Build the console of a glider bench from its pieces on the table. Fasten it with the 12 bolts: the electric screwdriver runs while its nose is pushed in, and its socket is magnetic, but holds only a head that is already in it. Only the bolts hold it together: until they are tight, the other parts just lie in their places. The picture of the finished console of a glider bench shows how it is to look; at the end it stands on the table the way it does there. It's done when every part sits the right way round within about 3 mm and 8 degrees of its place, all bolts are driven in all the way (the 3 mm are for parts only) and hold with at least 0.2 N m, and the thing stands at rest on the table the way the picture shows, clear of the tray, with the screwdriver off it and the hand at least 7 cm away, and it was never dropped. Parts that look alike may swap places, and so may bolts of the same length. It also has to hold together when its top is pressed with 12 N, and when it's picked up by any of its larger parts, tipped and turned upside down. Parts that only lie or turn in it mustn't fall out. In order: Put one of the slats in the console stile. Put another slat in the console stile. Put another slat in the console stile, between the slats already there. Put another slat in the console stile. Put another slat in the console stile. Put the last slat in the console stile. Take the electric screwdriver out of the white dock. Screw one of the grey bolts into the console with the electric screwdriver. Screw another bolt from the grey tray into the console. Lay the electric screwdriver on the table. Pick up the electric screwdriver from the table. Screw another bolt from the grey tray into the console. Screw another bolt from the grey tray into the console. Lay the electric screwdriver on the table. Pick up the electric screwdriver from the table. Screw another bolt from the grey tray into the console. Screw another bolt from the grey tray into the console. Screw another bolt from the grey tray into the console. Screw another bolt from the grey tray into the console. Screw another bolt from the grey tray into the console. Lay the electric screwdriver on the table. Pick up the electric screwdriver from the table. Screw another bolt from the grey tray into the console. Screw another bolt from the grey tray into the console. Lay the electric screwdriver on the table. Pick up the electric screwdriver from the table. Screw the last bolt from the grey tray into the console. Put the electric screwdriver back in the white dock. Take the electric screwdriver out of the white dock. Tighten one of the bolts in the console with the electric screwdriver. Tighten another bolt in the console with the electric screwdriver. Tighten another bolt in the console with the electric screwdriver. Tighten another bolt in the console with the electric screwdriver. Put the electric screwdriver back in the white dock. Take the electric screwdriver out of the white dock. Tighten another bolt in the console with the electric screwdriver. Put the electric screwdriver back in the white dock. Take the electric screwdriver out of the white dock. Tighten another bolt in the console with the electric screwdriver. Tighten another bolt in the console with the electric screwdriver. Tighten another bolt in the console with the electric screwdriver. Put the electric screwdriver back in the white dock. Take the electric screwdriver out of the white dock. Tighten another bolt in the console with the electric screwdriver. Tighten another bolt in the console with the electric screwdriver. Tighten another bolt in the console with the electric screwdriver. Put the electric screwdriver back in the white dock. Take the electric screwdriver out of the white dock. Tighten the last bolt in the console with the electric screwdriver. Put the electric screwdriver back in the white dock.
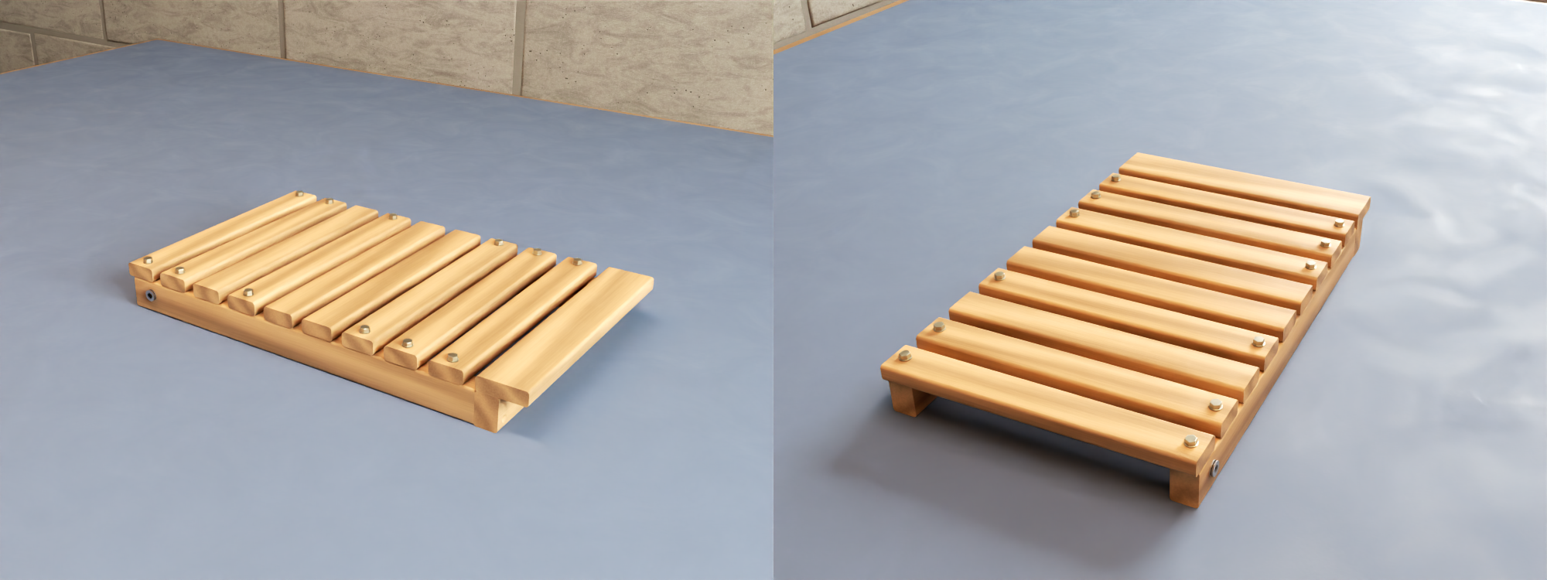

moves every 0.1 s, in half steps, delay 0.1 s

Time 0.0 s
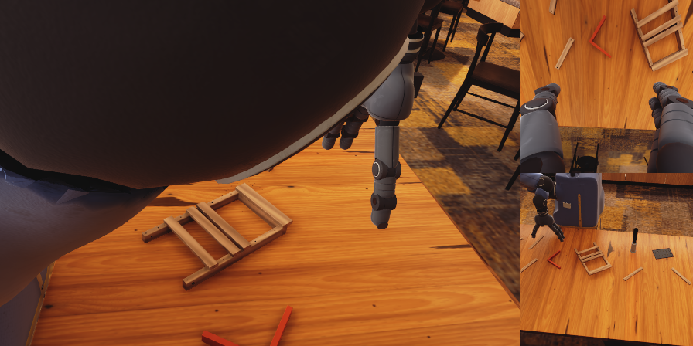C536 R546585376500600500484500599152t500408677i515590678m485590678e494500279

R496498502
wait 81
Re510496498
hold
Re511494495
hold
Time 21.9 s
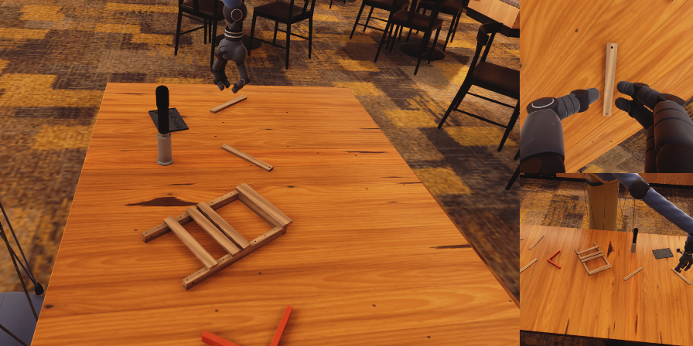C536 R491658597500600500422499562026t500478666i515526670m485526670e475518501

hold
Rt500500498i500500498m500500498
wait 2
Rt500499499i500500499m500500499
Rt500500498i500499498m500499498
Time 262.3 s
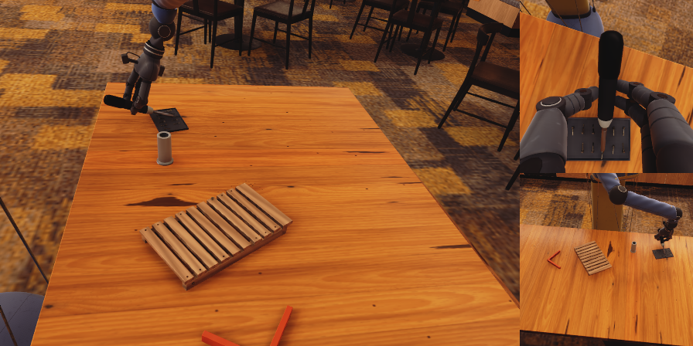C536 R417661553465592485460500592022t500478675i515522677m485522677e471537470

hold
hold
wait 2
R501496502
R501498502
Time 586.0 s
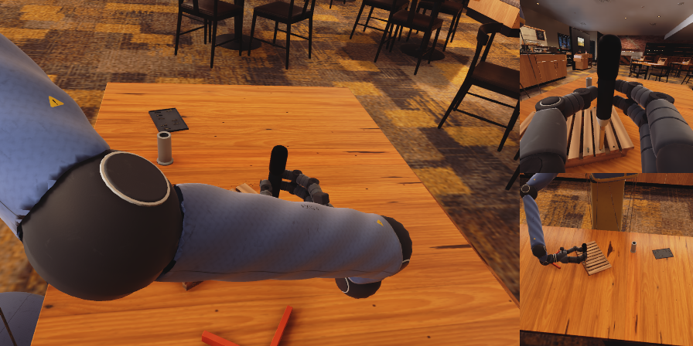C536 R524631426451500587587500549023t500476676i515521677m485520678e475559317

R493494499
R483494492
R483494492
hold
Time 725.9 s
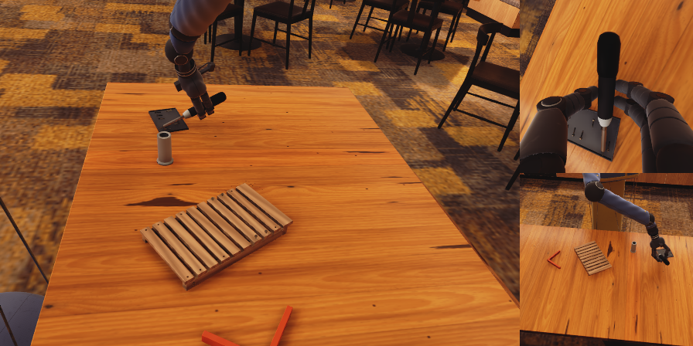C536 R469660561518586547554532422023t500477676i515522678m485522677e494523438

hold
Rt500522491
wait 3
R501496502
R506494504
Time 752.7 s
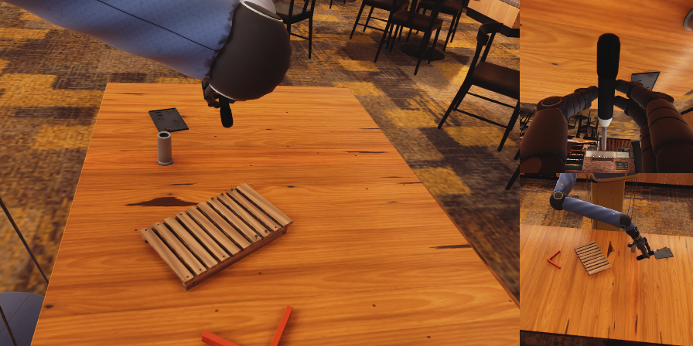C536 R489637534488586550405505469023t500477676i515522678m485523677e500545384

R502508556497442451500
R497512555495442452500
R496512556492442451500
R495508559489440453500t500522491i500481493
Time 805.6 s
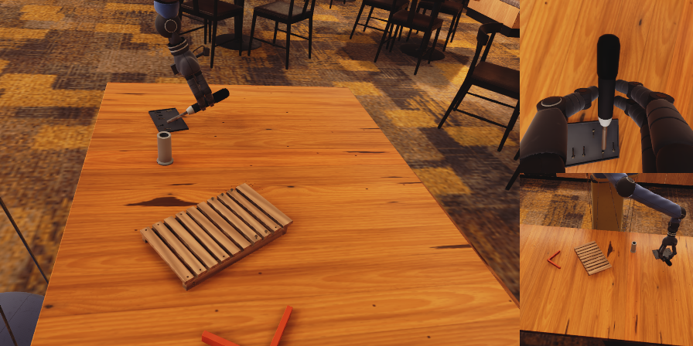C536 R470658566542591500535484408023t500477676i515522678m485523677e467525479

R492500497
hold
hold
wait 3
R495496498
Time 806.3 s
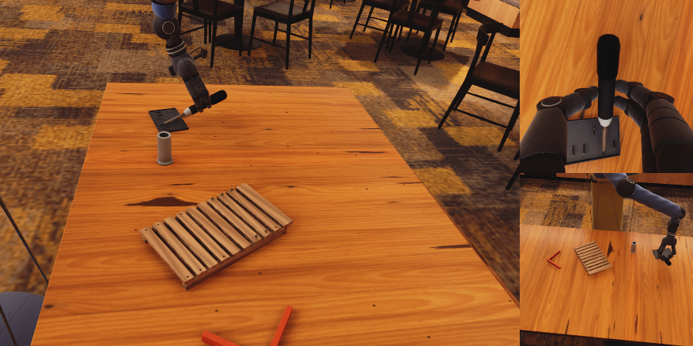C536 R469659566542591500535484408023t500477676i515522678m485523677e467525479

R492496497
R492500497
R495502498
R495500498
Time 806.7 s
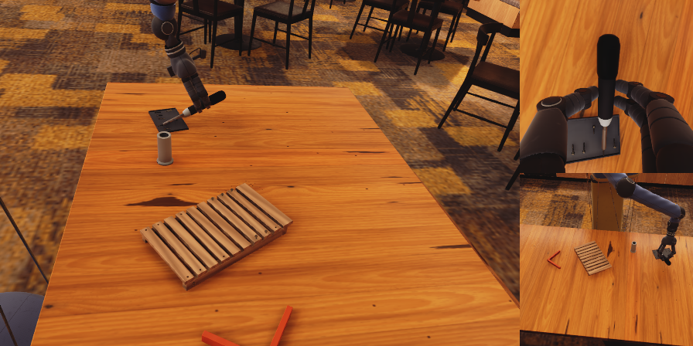C536 R468660565542591500535484408023t500477676i515522678m485523677e466526479

R496496500
R496496500
hold
hold
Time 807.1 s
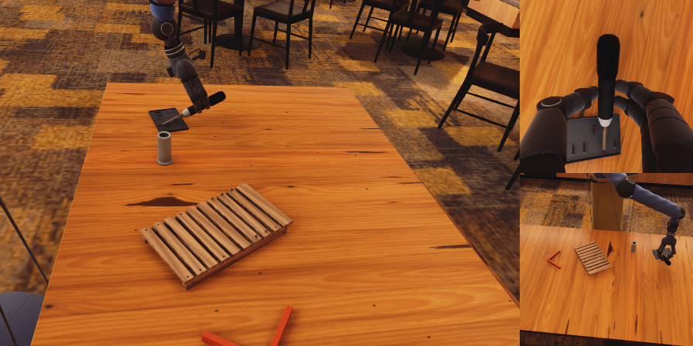C536 R468660565542591500535484408023t500477676i515522678m485523677e466526479

hold
hold
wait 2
R496496500
hold
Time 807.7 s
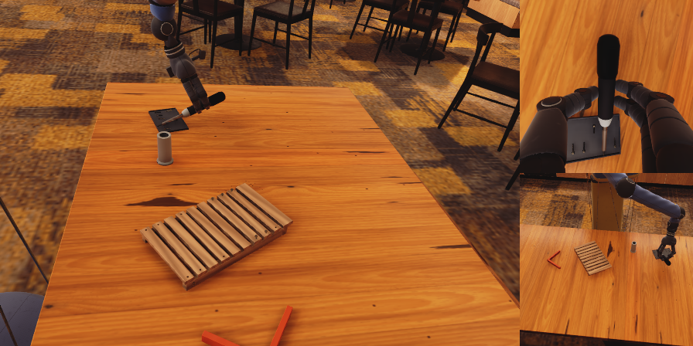C536 R468660565541591500535484408023t500477676i515522678m485523677e466526479

hold
hold
hold
hold
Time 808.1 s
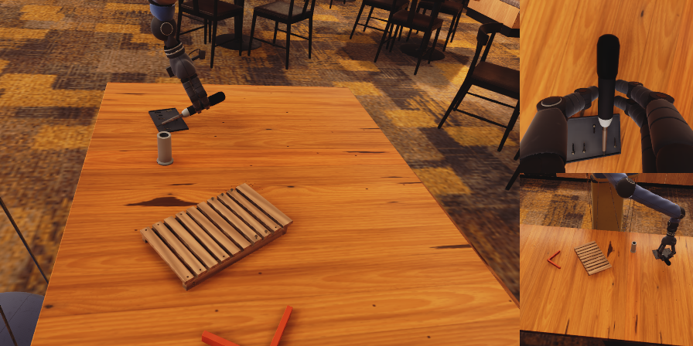C536 R468660565541591500535484408023t500477676i515522678m485523677e466526479

hold
hold
R497494497
hold
R496496500
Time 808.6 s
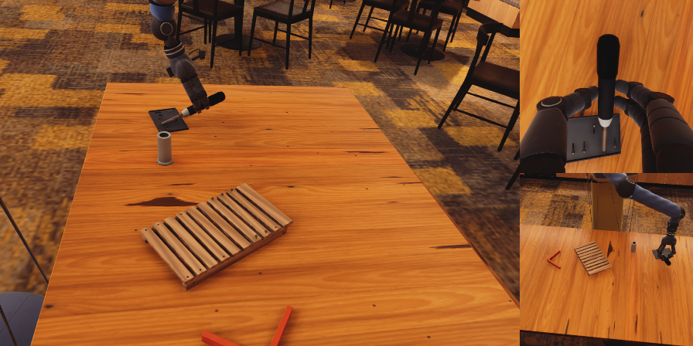C536 R468660565541591500535484408023t500477676i515522678m485523677e466526479

hold
hold
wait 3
R500496500
R505494502
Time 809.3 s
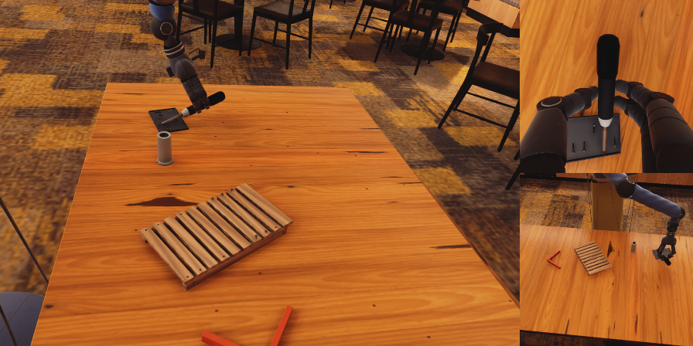C536 R468660565541591500535484408023t500477676i515522678m485523677e466526479

R515490509497502497500
R525490513493504494500
R523490514489506494500i500482494
R514490512486506493500
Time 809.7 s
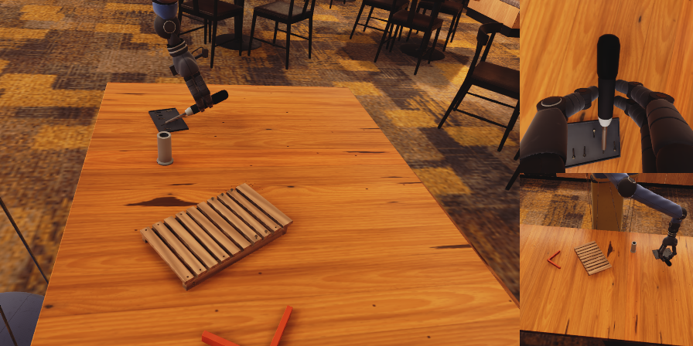C536 R472659567543590496533480408023t500477676i515522678m485523677e462526484

R505490507491504493500
hold
hold
hold
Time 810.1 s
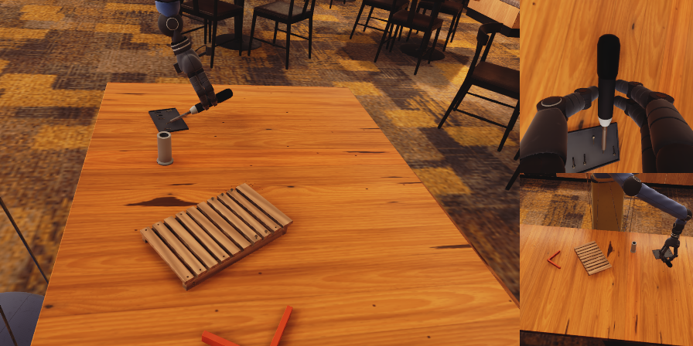C536 R474658568546588489530474408023t500477676i515522678m485523677e458527487

hold
Ri500482493
hold
hold
hold
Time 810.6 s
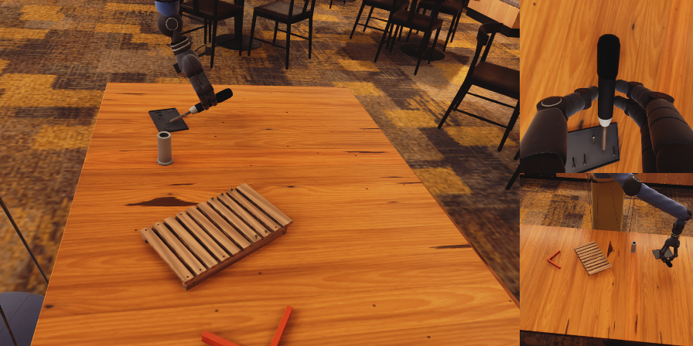C536 R474658568546588490530474408023t500477676i515522678m485523677e458527488

hold
hold
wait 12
R497494499
R497476499
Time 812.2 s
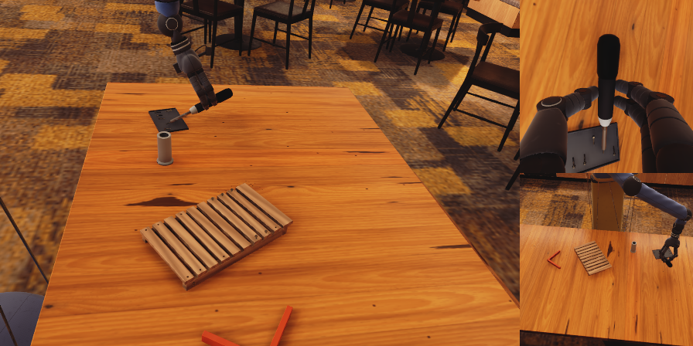C536 R474658568546588490530474408023t500477676i515522678m485523677e458527488

R499454498501500502500
R500426496e519450494
R502406490499500503500e517416499
R503404488500502504500e517404495
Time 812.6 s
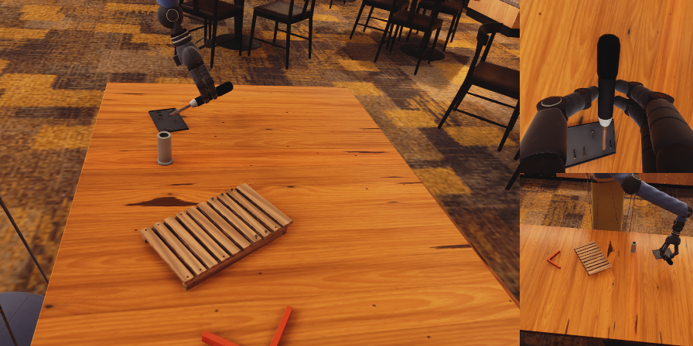C536 R474649568545589490530474408023t500477676i515522678m485523677e461520486

R506416484502502506500e519408488
R512454471503504512500e532442469
R517490458505504517500
R521512448506504519500
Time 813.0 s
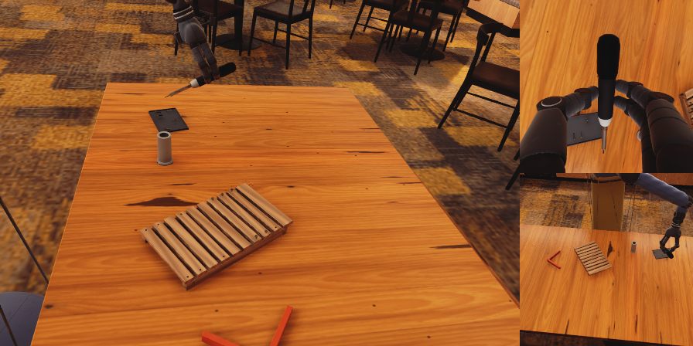C536 R476633563539592491530478407023t500477676i515522678m485523677e470500479

R524512449506506519500
R522512449506506519500
R518514451508504518500
R516514452508504518500
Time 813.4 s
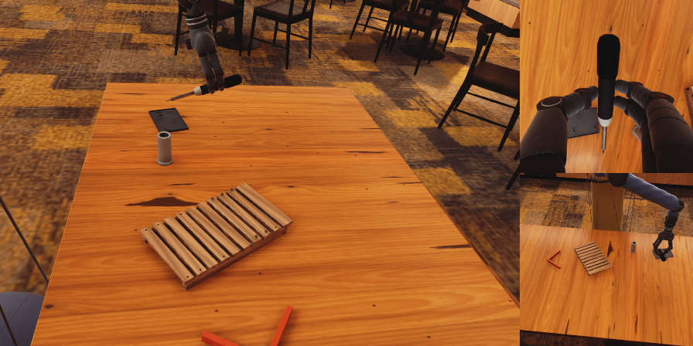C536 R480637553528596494529486405023t500477676i515522678m485523677e480502467

R518514451506506519500
R521514452506506519500e543534423
R519518453506504519500
R516542461504504516500
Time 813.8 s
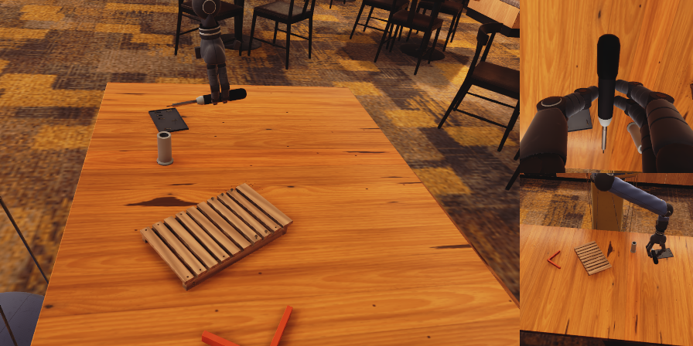C536 R485642542512599499527496404023t500477676i515522678m485523677e492508445

R511562474502502510500
R502582484501502506500
R501584493
R500570496
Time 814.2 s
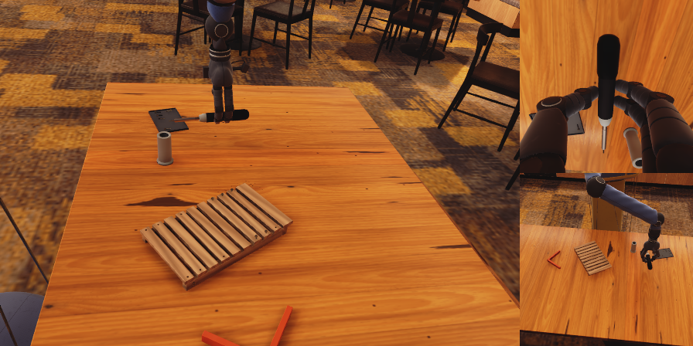C536 R487655536505600501525499403023t500477676i515522678m485523677e493517441

R498550496502500499500
R497532499
R497524499t500518493i500485495m500486495
R496514500500500500500t500507498i500494499m500495499
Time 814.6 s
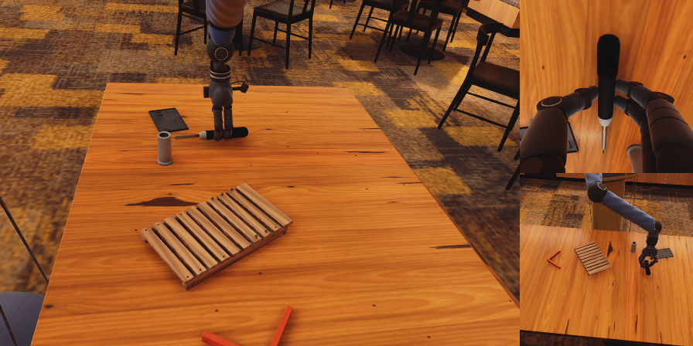C536 R488668536505600501525500403023t500477676i515522678m485523677e491525442

Rt500499500i500501500m500501500
Rt500498500i500502500m500502500
Rt500497500i500503500m500503500
Rt500496500i500504500m500504500
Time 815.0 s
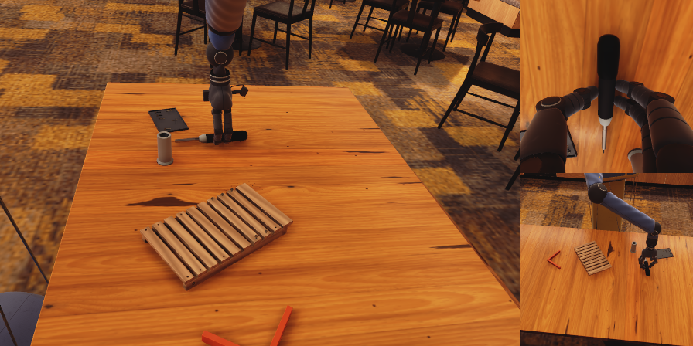C536 R487670536504600501525500403027t500475677i515524679m485525678e491527442

hold
Ri500503500m500501500
hold
Rt500499500m500501500
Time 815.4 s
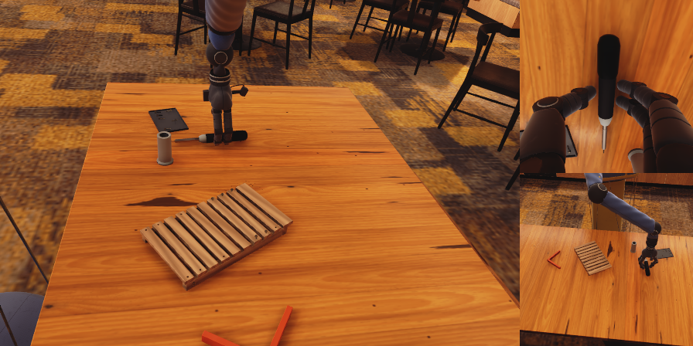C536 R487670536504600501525500403035t500471677i515528679m485528678e491527442

Rt500497500i500502499m500503500
Rt500494500i500505499m500506500
R498496501
Rm500503500
hold
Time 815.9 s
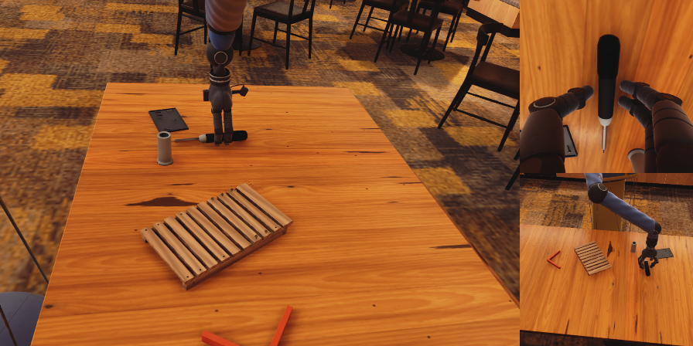C536 R487670536504600501525500403046t500465677i515533678m485533678e491527442

hold
hold
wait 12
R497500499
R496504500501498502500
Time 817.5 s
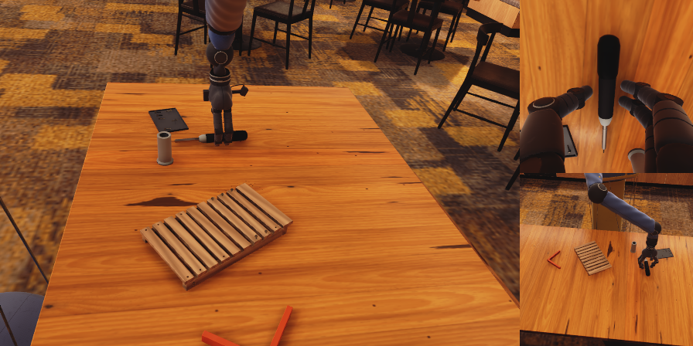C536 R487670536504600501525500403046t500465677i515533678m485533678e491527442

R496506500
R496506500499498503500
hold
hold
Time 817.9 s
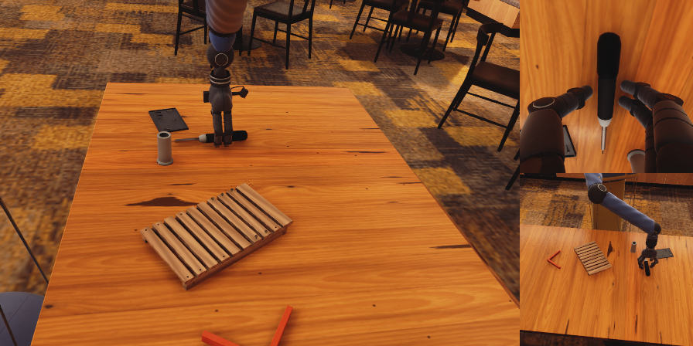C536 R487671535503600501526500403046t500465677i515533678m485533678e490528443

hold
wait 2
Rm500501501
Rt500505500i500496501m500497501
Rm500496501
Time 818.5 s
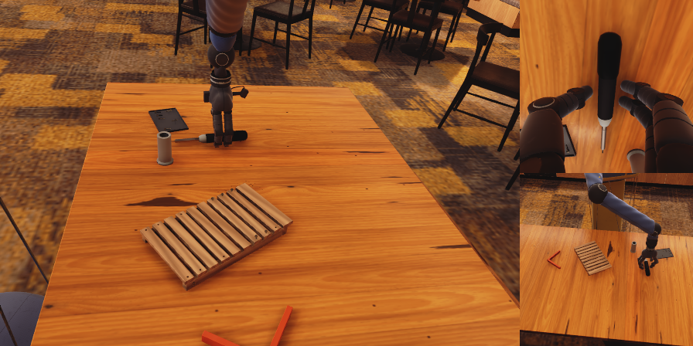C536 R487671536502600501526500403045t500466677i515533678m485533678e490528443

R496500500t500505500i500495500
Rt500505500i500494500m500495500
Rt500505500i500494500m500494500
Rt500505500i500494500
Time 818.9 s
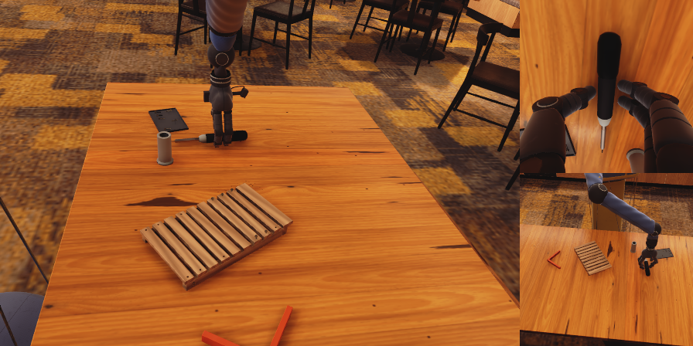C536 R487671535502600500526500404034t500473677i515526678m485532679e490528443

Rt500505500i500494500m500494500
Rt500501500i500494500m500493500
Ri500499499m500493499
Rm500493499
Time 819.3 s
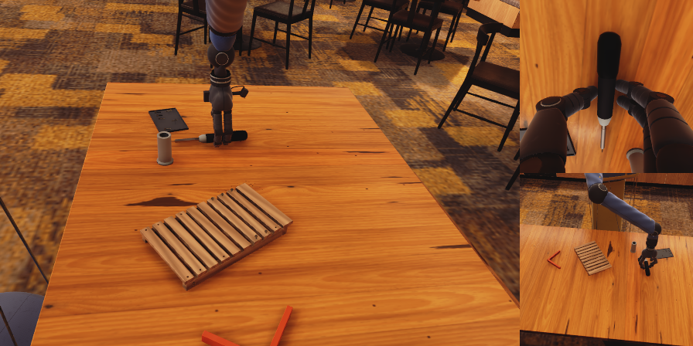C536 R487671535502600500526500404030t500474677i515523679m485530679e490528443

Ri500500499m500493499
R496500502m500494500
Rm500494500
R498498501m500494500
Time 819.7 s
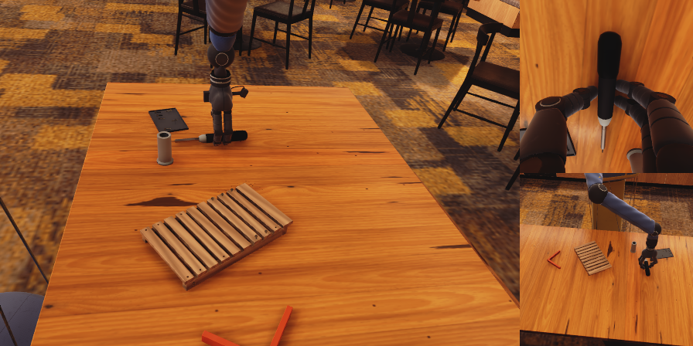C536 R487671535502600501526500404027t500474677i515524678m485524679e490528443

Rt500501500m500498500
Rt500510497i500493498m500493497
Rt500519493i500486495m500487495
Rt500524490i500481493m500481493
hold
Rm500481493
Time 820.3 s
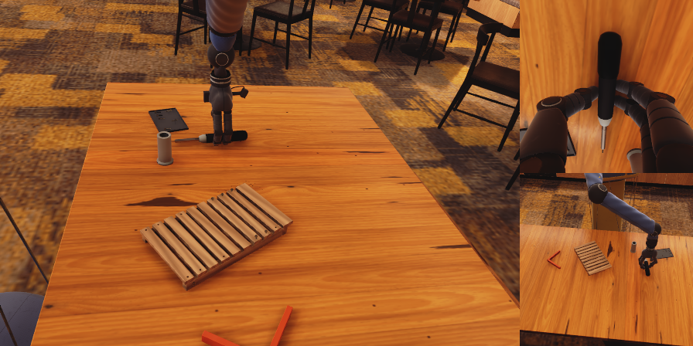C536 R487671535502600501526500404023t500477676i515523678m485523678e490528443

hold
R496492502
R496486502
R498478501
R498466501
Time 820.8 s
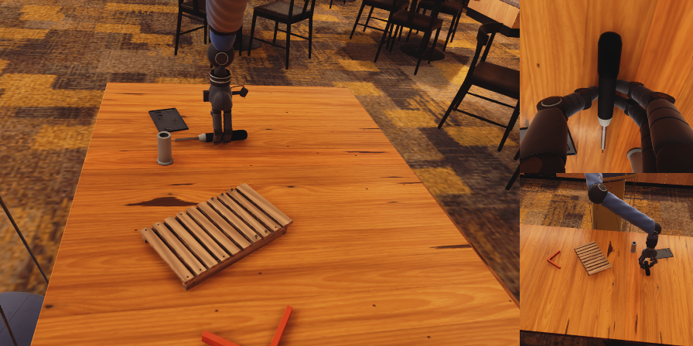C536 R487670536502600501526500403023t500477676i515523678m485523678e491526442

R498460501
R496462500
R496468500
R498472501
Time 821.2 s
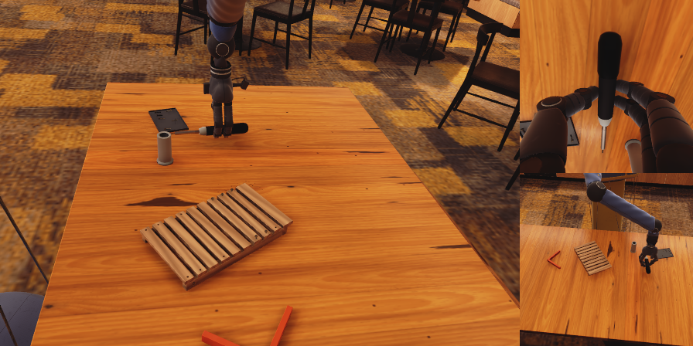C536 R487663535503600501526500403023t500477676i515523678m485523678e492523441

R500480500
R498490501
hold
hold
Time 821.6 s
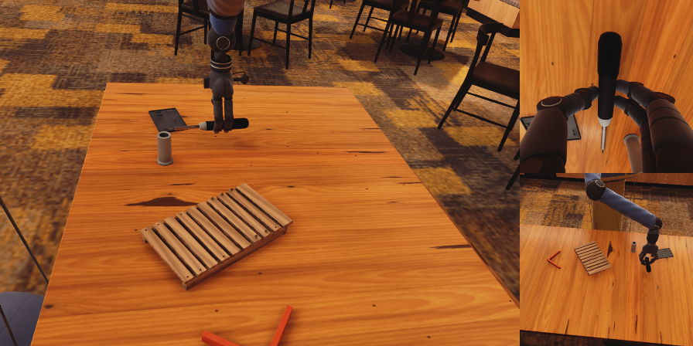C536 R487660536503600501526500403023t500477676i515523678m485523678e493521440

hold
hold
hold
hold
Ri500481493
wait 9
R498494501
R497476499
R498454496500502500500
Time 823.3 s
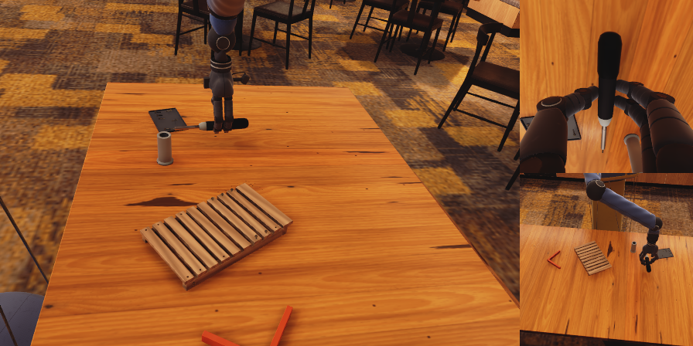C536 R487660536502600501526500403023t500477676i515523678m485523678e493521440

R505430485506516504500
R512412471512534508500
R521418456514548512500
R526440450515554515500
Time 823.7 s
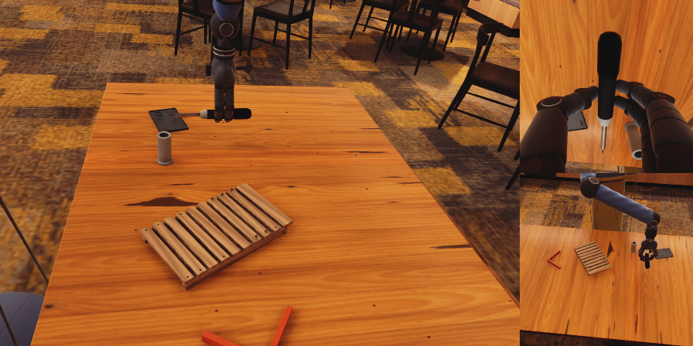C536 R489644531500600507509507401023t500477676i515523678m485523678e500513424

R526462450514554518500
R522476449512554519500
R516484452513554521500e512528395
R515486453512554523500
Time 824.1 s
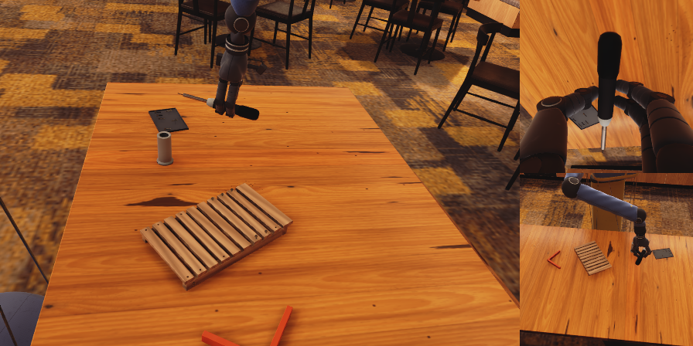C536 R494637521493598517472515405023t500477676i515523678m485523678e504516405

R512486451511554526500
R513488449511552526500
R513488449509552527500
R514488451508552529500
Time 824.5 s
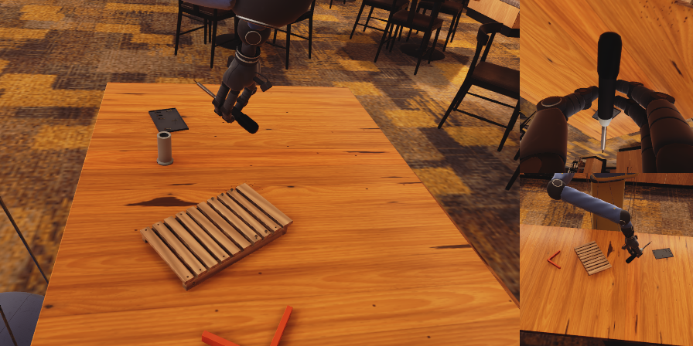C536 R498635509485594532430512430023t500477676i515523678m485523678e504525376

R514488455506550530500
R514488455505548533500e484524417
R512490456506548534500
R510492457506546534500
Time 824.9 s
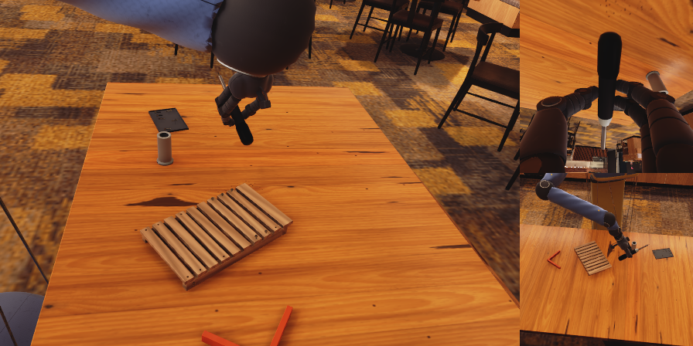C536 R501633501478588542409497458023t500477676i515523678m485523678e501529361

R511498454504546535500
R512502451503544538500
R513502453502542540500
R514502457500542541500
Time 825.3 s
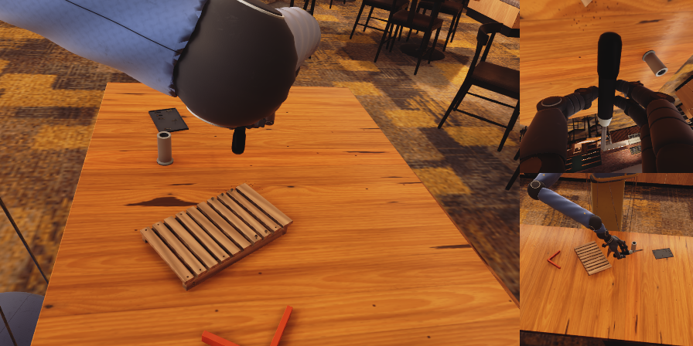C536 R503633491472580553404472492023t500477676i515523678m485523678e496535344

R512502458500542541500
R510502457499540544500e473520451
R510502457499538544500
R512504456497536545500
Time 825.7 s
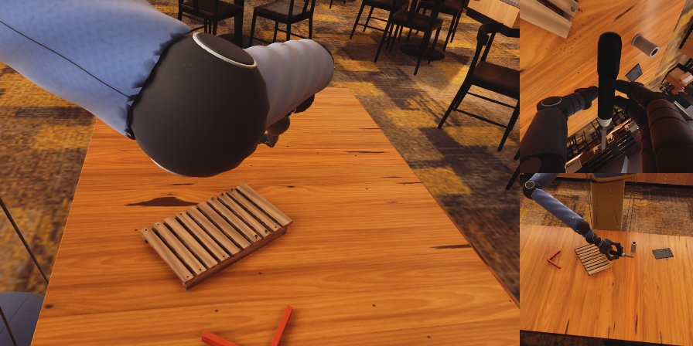C536 R507634480465569564424440524023t500477676i515522678m485522678e488541330

R514506455496534547500
R516500456497534549500
R515496459497532549500
R512492458495530550500
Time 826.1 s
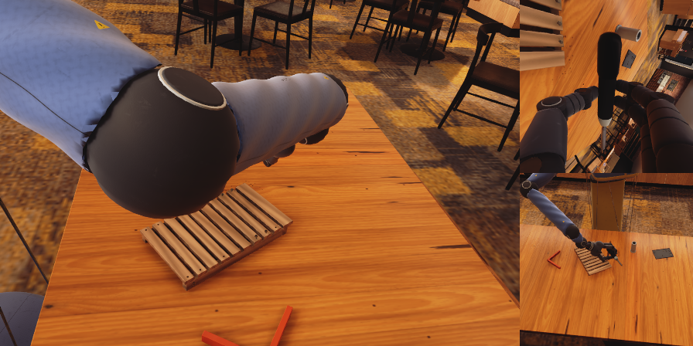C536 R510635471461559571454421540023t500477676i515522678m485522678e484545323

R512488458493528551500
R511484459494526553500
R512482456494524553500
R515480454494524553500e486512482
